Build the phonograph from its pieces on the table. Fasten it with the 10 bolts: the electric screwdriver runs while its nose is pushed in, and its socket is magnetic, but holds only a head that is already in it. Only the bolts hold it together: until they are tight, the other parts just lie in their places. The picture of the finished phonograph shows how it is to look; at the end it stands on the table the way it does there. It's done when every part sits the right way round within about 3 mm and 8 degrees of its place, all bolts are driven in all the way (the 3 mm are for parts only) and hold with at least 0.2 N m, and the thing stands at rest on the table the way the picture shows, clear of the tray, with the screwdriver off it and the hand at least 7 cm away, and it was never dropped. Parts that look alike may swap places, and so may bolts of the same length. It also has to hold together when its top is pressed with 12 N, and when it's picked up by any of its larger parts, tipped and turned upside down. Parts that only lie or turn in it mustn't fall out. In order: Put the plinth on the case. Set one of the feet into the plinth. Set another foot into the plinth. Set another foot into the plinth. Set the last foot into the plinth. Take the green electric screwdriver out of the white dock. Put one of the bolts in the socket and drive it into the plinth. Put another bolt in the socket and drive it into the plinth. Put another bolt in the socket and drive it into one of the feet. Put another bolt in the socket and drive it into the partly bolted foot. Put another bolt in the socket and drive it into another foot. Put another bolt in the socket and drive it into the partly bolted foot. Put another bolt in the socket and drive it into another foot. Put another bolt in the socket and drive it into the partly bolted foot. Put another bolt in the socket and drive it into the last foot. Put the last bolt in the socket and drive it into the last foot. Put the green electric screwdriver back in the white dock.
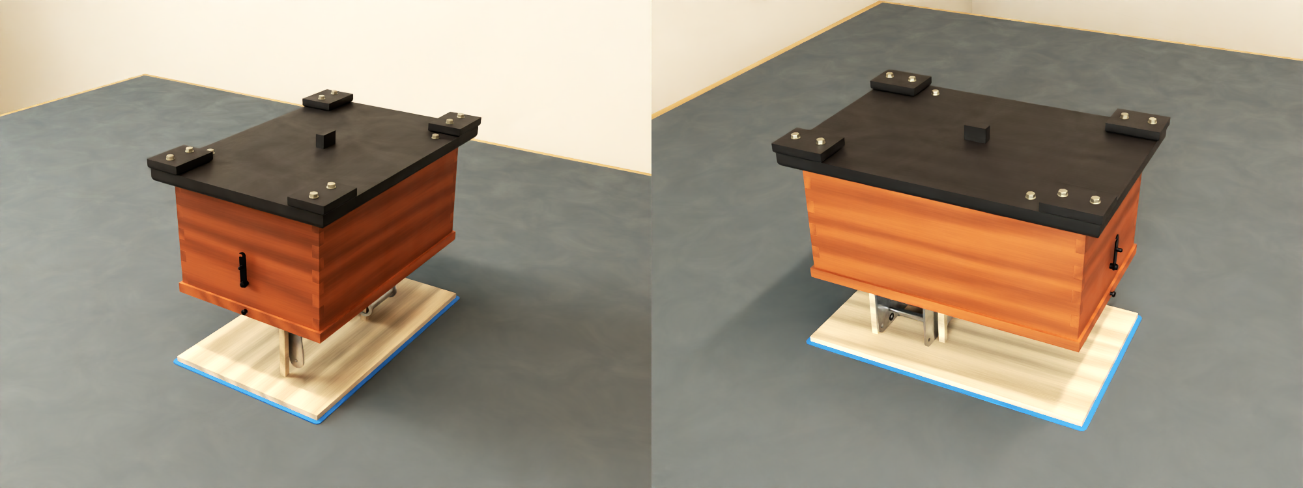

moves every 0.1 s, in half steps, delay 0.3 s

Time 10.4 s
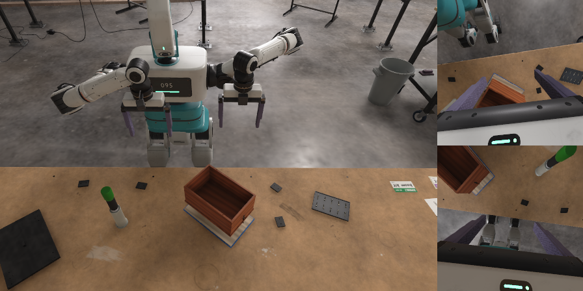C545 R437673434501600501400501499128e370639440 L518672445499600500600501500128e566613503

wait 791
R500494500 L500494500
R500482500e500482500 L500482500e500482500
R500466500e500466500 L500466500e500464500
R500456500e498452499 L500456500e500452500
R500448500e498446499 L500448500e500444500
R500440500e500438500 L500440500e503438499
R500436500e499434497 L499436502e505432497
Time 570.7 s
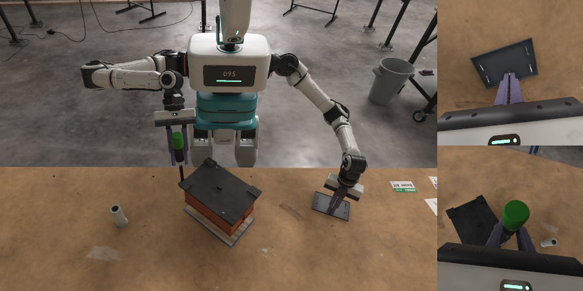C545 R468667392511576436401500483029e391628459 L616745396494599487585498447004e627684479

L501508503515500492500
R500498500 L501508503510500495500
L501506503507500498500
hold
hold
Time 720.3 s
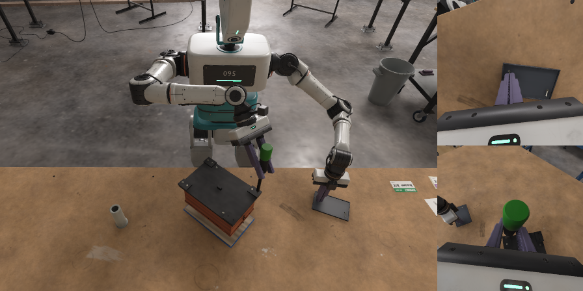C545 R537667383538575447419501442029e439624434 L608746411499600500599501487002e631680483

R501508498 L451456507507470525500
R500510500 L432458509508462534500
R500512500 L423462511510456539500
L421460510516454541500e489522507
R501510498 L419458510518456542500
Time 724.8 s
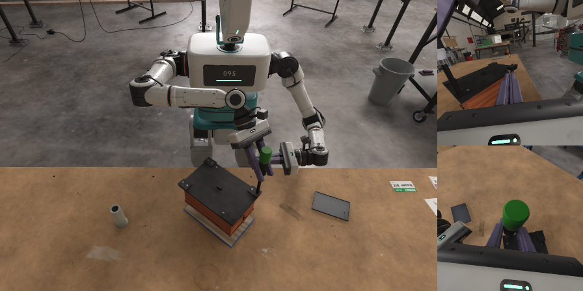C545 R538670383538575447419500442029e439626434 L528693420401510499499501600002e611705492

hold
R501510498
hold
R501510498
hold
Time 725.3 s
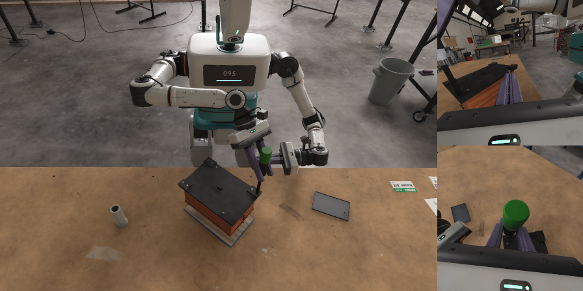C545 R538671383538575447419500442029e439626434 L528693420401510499499501600002e611705492

R501510498
hold
R499510497
hold
hold
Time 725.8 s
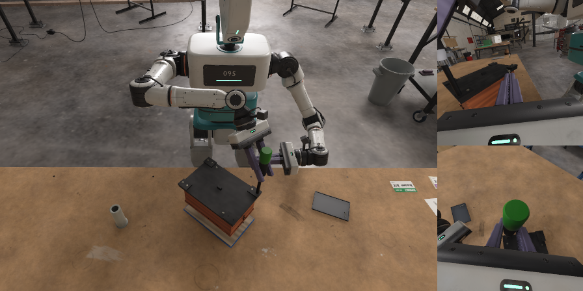C545 R538671383539575447419500441029e438626434 L528693420401510499499501600002e611705492

hold
hold
hold
R500512500
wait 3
R499512497
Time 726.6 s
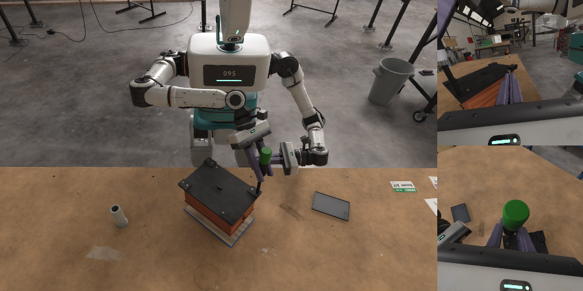C545 R538671383539575446419500442029e438626434 L528693420401510499499501600002e611705492

hold
hold
R501512498
hold
hold
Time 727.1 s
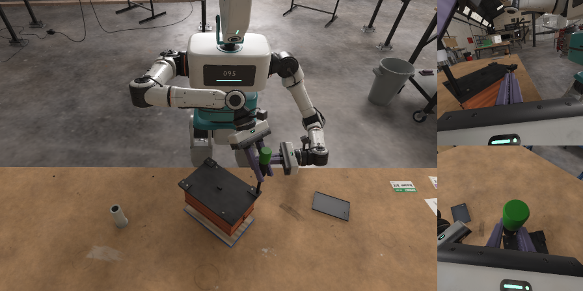C545 R537671383539575447419501442029e438626434 L528693420401510499499501600002e611705492

hold
hold
R499514497
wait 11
R499510497
R501506498
R501500498
R500492500
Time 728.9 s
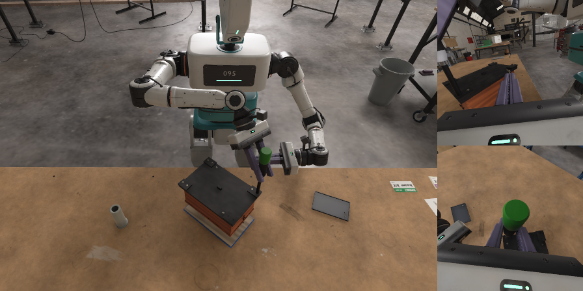C545 R537671383539575447419501442029e438626434 L528693420401510499499501600002e611705492

R497480501
R498468508
R495458522500498500500
R494462538500496500500
R492468556500494500500
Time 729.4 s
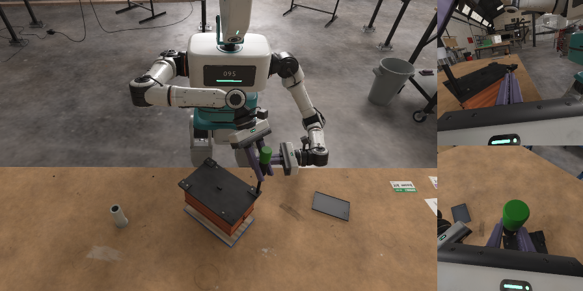C545 R537669383539575447419501442029e438625434 L528694420401510499499501600002e611706492

R491472573500492500500
R488476584500492500500
R488480589502492501500
R489486585502490501500
R491492573502492501500
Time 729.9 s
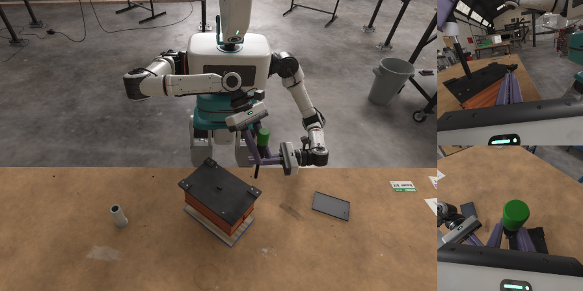C545 R535660395541575448421500438029e434620436 L528693420401510499499501600002e611705492

R493500554502494501500
R497504535
R499506516500498500500
hold
R500502500
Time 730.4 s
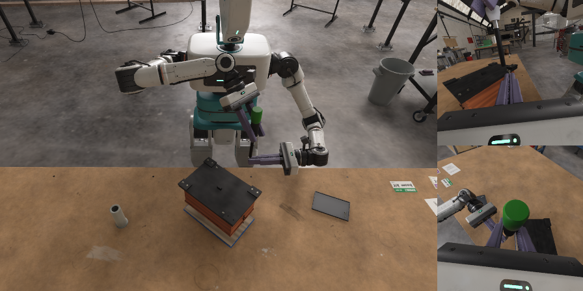C545 R532657415545575451426501433029e429616438 L528693420401510499499501600002e611705492

hold
hold
R499500502
hold
hold
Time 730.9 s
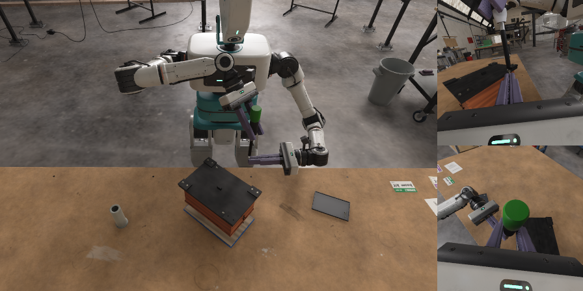C545 R532658417545575452426501432029e428616438 L528694420401510499499501600002e611705492

hold
hold
hold
hold
hold
hold
R500498500
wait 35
R500500500
R500504500
R500506500
R500508500
R498510499
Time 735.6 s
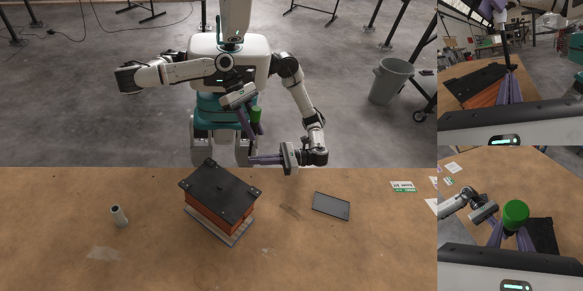C545 R532658417545575452426501432029e428617438 L528694420401510499499501600002e611705492

R498510499
R500508500
R499510502
R501512503
R500514500
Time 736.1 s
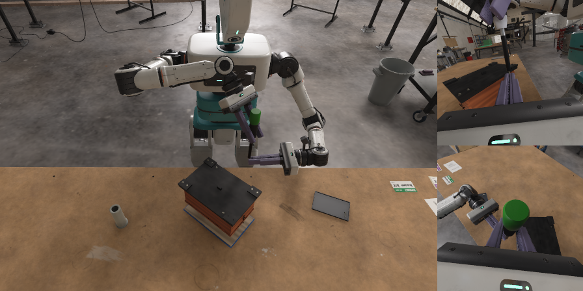C545 R532661417545575452426501432029e428618438 L528694420401511499499501600002e611705492

R500514500
R500514500
R500514500
hold
hold
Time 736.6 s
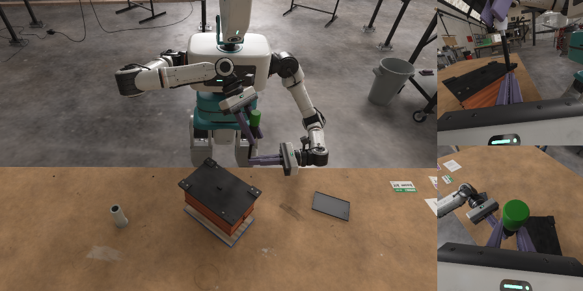C545 R532662417545575452426501432029e428619438 L528694420401511499499501600001e611705492

hold
hold
hold
hold
hold
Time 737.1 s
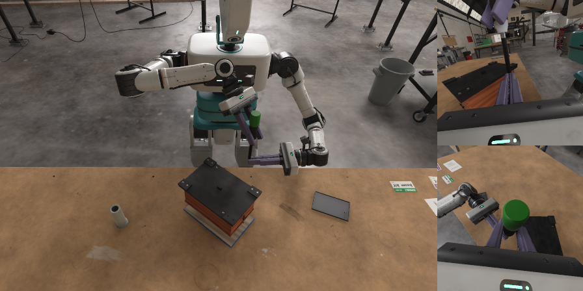C545 R532663417545575452426501432029e428619438 L528694420401511499499501600002e611705492

R498508499
R498508499
R498510499 L500496500
R497510501
R497510501
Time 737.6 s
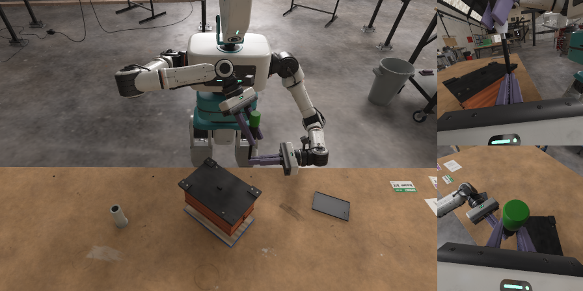C545 R532663417545575452427501432029e428619438 L528694420401511499499501600002e611705492

L500494500499498502500
hold
hold
L500496500
hold
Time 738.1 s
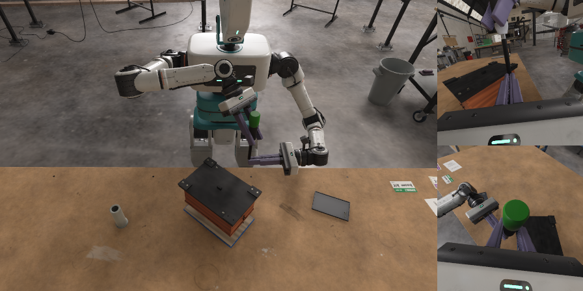C545 R532664417546575452427501432029e428620438 L528694420401511498498501600002e611705492

hold
hold
R500506500 L500496500499500502514
R498500499 L500496500499500502513
R497498501
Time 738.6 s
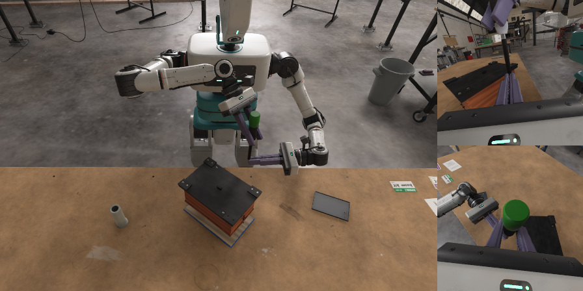C545 R532664417545575452426501432029e428619438 L528694420401512498498501600002e611705492

R500500500
hold
hold
hold
hold
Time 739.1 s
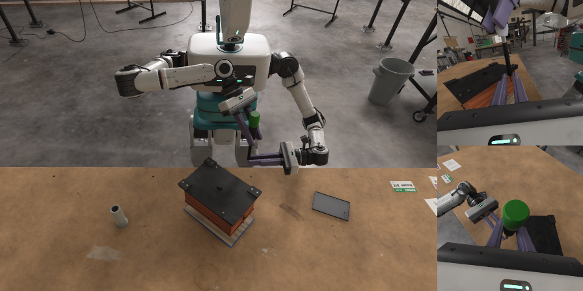C545 R532664417545575452426501432029e428619438 L528693420401511498498502600015e611705492

hold
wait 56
L506502502
R498496499 L514502502
R497492495500502500500 L525504502502500501500
R494488486 L534506498507498498500
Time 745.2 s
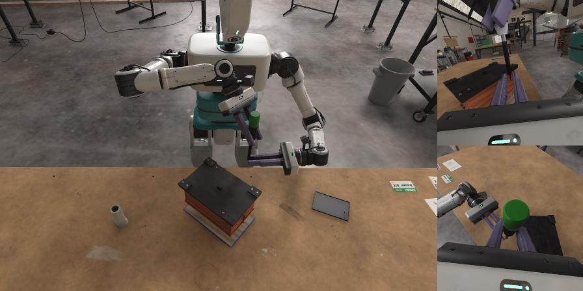C545 R532664417545575452426501432029e428619438 L528694420401511498498501600015e611705492

R487486468500506500500 L542510495517496493500
R479486449500510500500 L545512491529494488500
R473492428500512500500 L546516488543490484500
R468498416500514500500 L547520486555486480500
R466498411500516500500 L545522483562484478500e535464488
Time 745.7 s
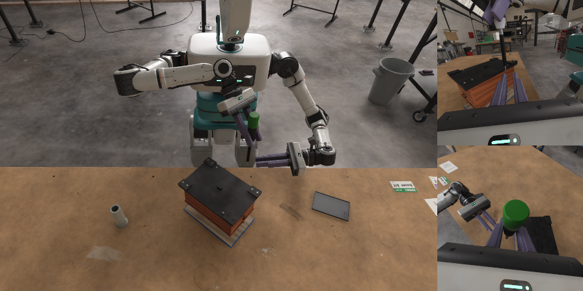C545 R530661412543575450424501435029e427619438 L536696419401514497496492600015e615703494

R463496412500516500500 L545522483562482478500
R462496410498516499500 L545522483562478478500
R461496407498518499500 L545522483560474477500
R461494407498518499500 L547522484557472479500
R463494412498516499500 L547522484557470479500
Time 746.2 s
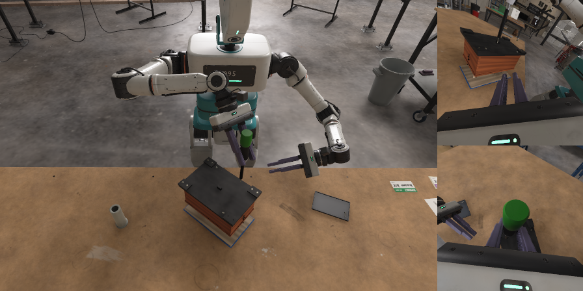C545 R521661388536576446416501446029e424622438 L549702415406534496477445580015e625694491

R467498420499514502500 L549524484557468479500
R473504433499512502500 L549524484555466478500
R482508452498508499500 L552524483553462479500
R489510469498506499500 L550522482551460479500
R495508488 L547522484549458478500
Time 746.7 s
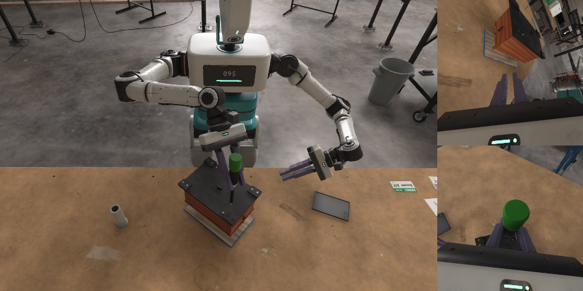C545 R512660364527576441409501459029e427623437 L562708411416554496447421531015e632683488

R501504498 L547522486547456477500
L547522486547454479500
L547520484545450479500
L547522484541450477500
L549520484538450479500
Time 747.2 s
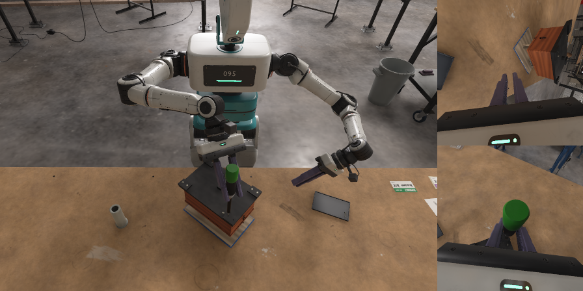C545 R510663359525575439407501462029e429625436 L576714407430571496433432470015e635675485

L549520486536448480500
L547518486534446479494
L547518484531444481500
L549518484530444480500
L551518485528442480500
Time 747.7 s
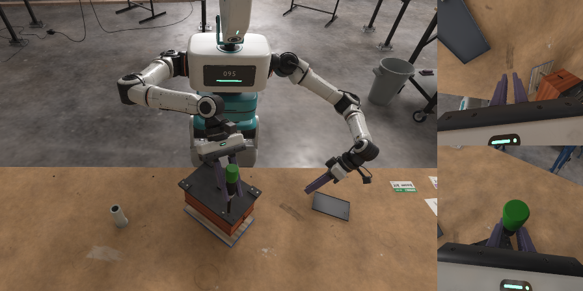C545 R510663359525576439407501462029e429625436 L589720403447585496450465421015e635671481

L552518483523440480500
L552520483521438480500
L552518483519438479500
R500500500 L550518482515436480500
L550518482513436479500
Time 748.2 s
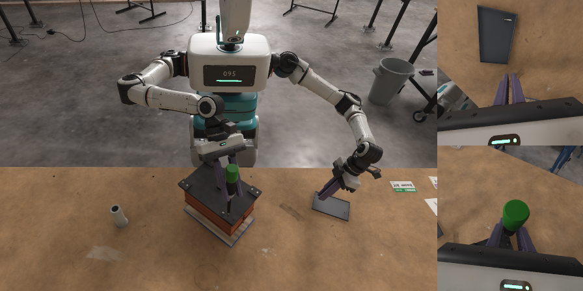C545 R510663359525575439407501462029e429625436 L603725399466594495498494400007e635669477

L551518485511436478500
L551518485509434480500
L551518485504434480500
L547518484502436482500
L545520485500440481500
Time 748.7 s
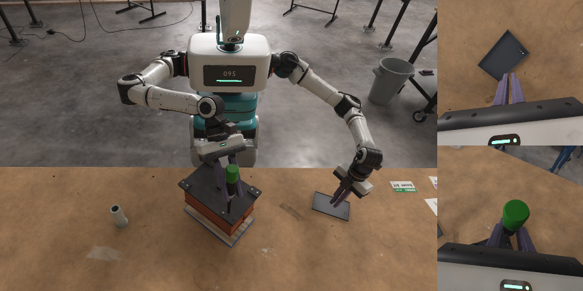C545 R510663358525575439407501462029e429625436 L616730395488599495555502417007e633669473

L540524488499448483500
L530526493500462487500
L518526497501476492500
L507522498499490496500
L502516501
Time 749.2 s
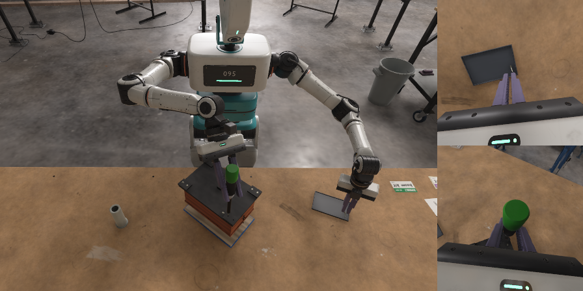C545 R510663359525576439407501462029e429625436 L628736391507600495590492458007e630670469

hold
hold
L500500500
hold
hold
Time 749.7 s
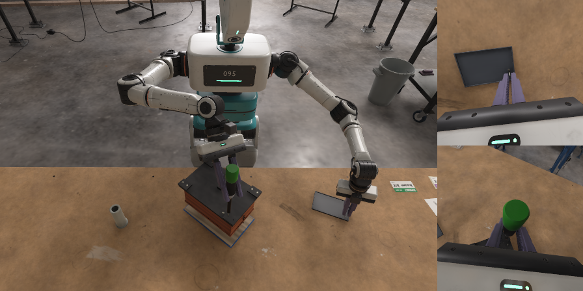C545 R510663359525576439407501462029e429625436 L630740391510599496593489464007e628672469

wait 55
L500502500500498500500
R499500502 L503508499498496499500
R501504503 L503516499499496497500
R501508503 L502522501499496497500
R499508502 L499522502498496499500
R497506501 L499514502
R499504502 L500506500498500499503
R502504501 L500502500500500500503
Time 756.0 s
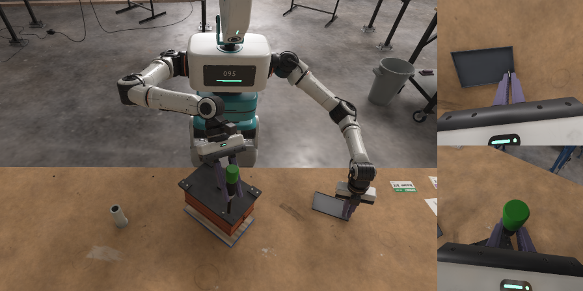C545 R510664359525575439407501462029e428626436 L630743391511599495594488467007e628673469

L500502500500500500503
R501502498 L502504501500500500496
R500502500 L500502500
L502500501
L500500500
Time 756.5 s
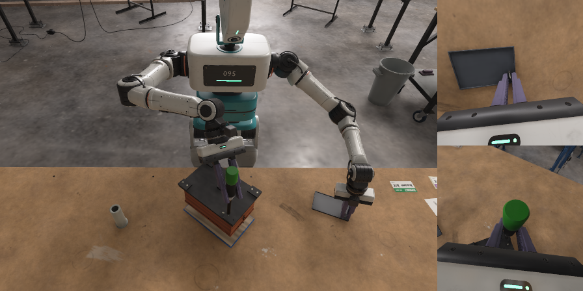C545 R510666359525576439407501462029e428627436 L630745391511599494594487468010e627674469

L497498501
hold
L497498503501500503500
L497500503503500505500
L497504501503500509500
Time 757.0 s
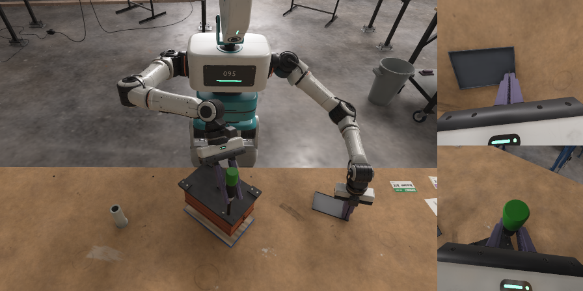C545 R510667359525576440407500462029e428627436 L630745391511599494594487468003e628674469

R500498500 L498508499505500512500
L498508499506500513500
L498508499505500512495
L498508499502500507500
L498508499501500504500
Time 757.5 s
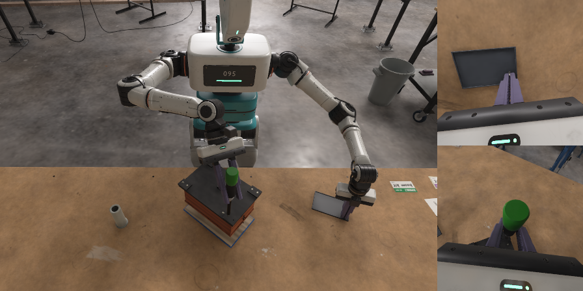C545 R510666359525576439407500462029e428627436 L629746391505600497594494468003e627674468

hold
hold
hold
hold
hold
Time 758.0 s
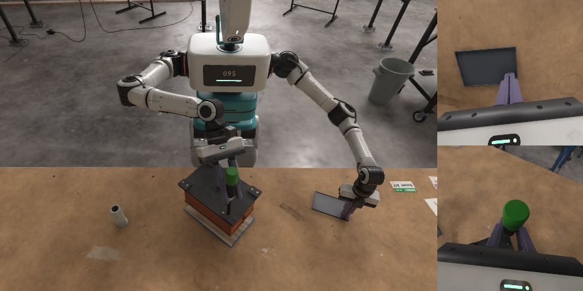C545 R510666359525575439407501462029e428627436 L629746391499600500595501468002e625673466

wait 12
R500502500 L500502500500500500500
R500504500 L500496500
R500506500 L496484501499504502500
R499508502 L491470501499512504500
R501510503 L480466504498524508500
R500510500 L470468509496538511500
R500508500 L460472512495550515500
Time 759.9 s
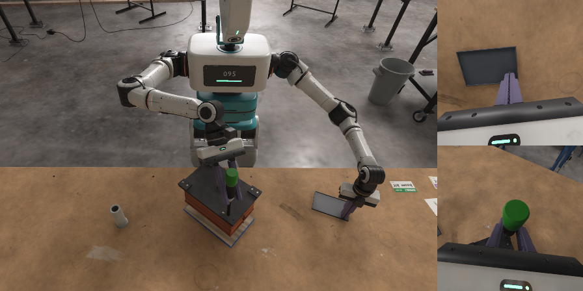C545 R510668359525576440407501462029e428627436 L628744392498600500594502466002e626673466

R499510502 L453476514494558519500
R500510500 L449480515493560521500
R500510500 L449482515491562522500e505506512
L450480513487562521500
L449480515483560520500
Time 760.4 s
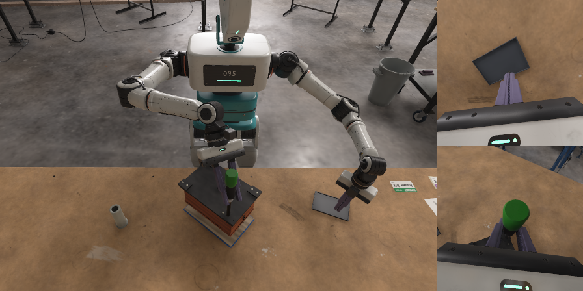C545 R510669359525575439407500462029e428628435 L619736394484599498570510429002e630671470

R501510498 L451478516481560519500
L449480515481560521500
L450480513479558520500
L449482515477558520500
L451480516472556520500
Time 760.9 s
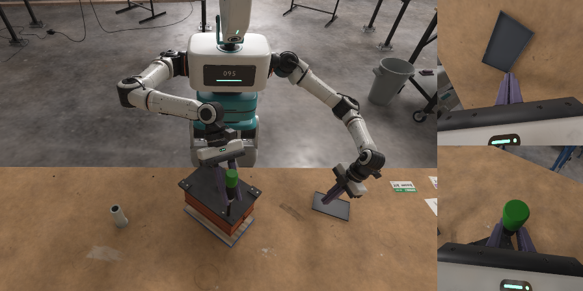C545 R510669359525575439407500462029e428628435 L605730399466594498518505402002e632672474

R501510498 L451478516470556522500
L451476516468554521500
R501512498 L451476514466552521500
L451478514464552520500
R500510500 L451478514462550519500
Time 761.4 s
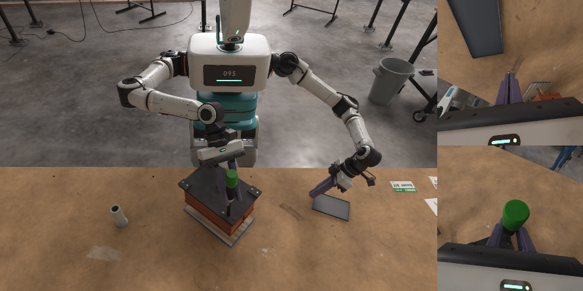C545 R510669359525575439407500462029e428628435 L591724403448585498467478408002e633673478

L451478514460548521500
L451478514460548521500
L451478514457546522500e491524510
L451478514455544521500
L451476514453540521500
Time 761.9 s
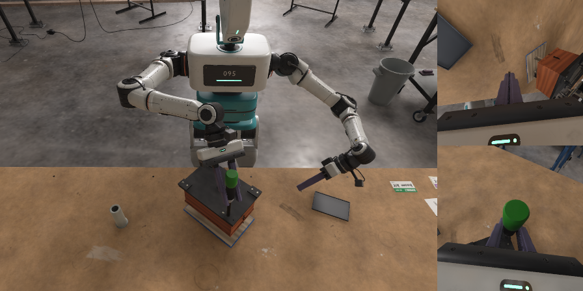C545 R510669359525575439407500462029e428628435 L578718406433574498438442447002e634676482

L451474514451538520500
R500510500 L451476514449538521500
L451478514449536521500
R501512498 L451478514447534521500
L451478516445530520500
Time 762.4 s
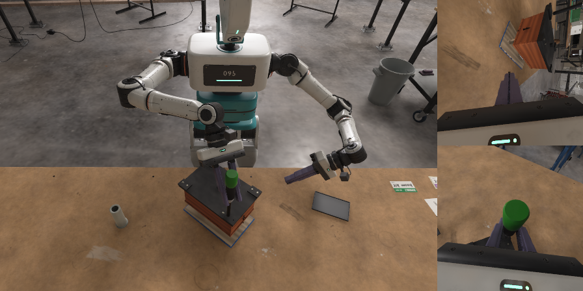C545 R510669359525575439408500462029e428628435 L565711410419559497441419503002e631681485

R500512500 L453478516445528520500
L457476516443528520500
L455476515441524521500e471540512
L453476514441522521500
L453476514441520521500
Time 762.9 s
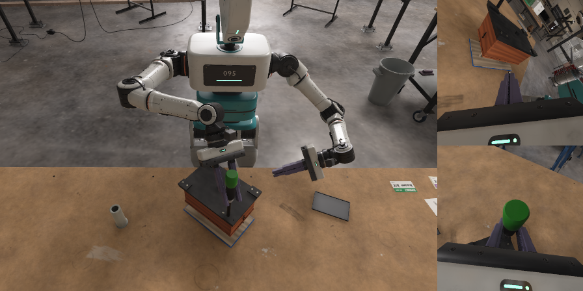C545 R510670359525575439408500462029e428628435 L551705414409542497465427559002e627689488

R501510498 L455476515441518519500
L453476516441514519500
L453476514443512520500
L456480513453510516500
L461486510465508512500
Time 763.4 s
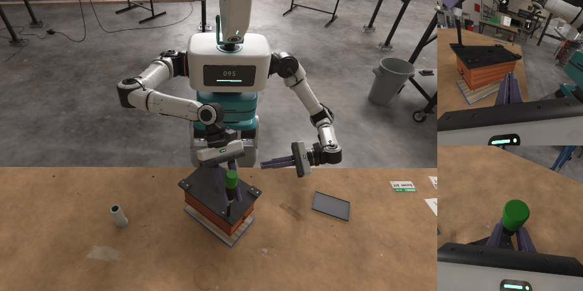C545 R510670359525575439407500462029e428629435 L539698418403523497489468594002e619699492

R500512500 L471494505479506508500
L481500500
L490502499
L496500499500500500500
hold
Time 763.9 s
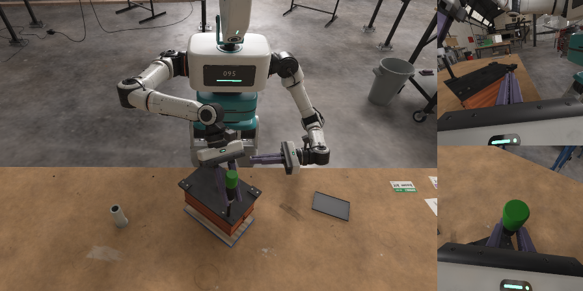C545 R510670359525575439408500462029e428629435 L529693420401510498498501600002e610706493

R501512498 L500500500
hold
hold
L501502498
hold
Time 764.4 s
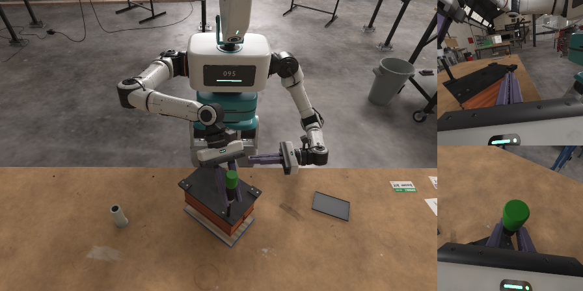C545 R510670359525575439408500462029e428629435 L528693420401510498499501600002e609707492

hold
R503512499
hold
hold
R500510500
